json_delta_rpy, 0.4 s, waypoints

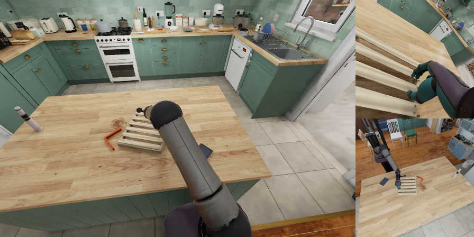R 705 179 82, 1 1 -100, 88 -48 0, 39, tips 15 20 124, 24 73 125, 7 77 126, -10 40 66, -22 39 60. Base. Camera 24 145 805, 70 -9 -71, -13 -99 0

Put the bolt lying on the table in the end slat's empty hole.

{"arm": {"position": {"x": 0.0, "y": 0.0, "z": 28.0}, "rotation": {"roll": 0.0, "pitch": 0.2, "yaw": 0.1}, "grip": 0.40, "thumb": {"thumb_x": 0.1, "thumb_y": -0.6, "thumb_z": 0.0}, "index": {"index_x": 0.0, "index_y": -0.2, "index_z": 0.0}, "middle": {"middle_x": 0.0, "middle_y": -3.3, "middle_z": -0.2}, "ring": {"ring_x": -0.1, "ring_y": -0.1, "ring_z": -0.5}, "little": {"little_x": 0.1, "little_y": 0.0, "little_z": 0.1}}, "base": {"forward": -0.1, "left": 0.0, "turn_left": 0.0}}
